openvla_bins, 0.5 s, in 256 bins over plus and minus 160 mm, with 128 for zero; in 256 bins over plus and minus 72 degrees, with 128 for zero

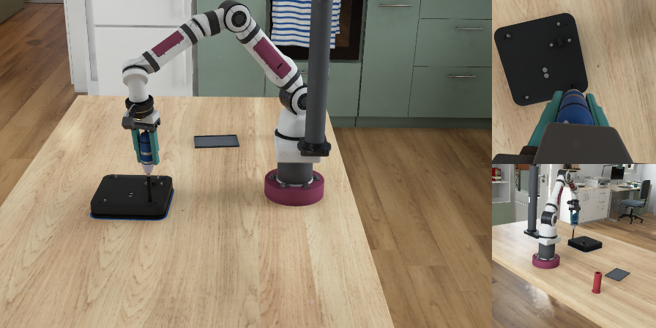R -253 -14 1809, 5 84 55, 94 14 -30, 34. Camera 893, 1 -91 -41

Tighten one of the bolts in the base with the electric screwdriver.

128 128 128 128 128 128 0
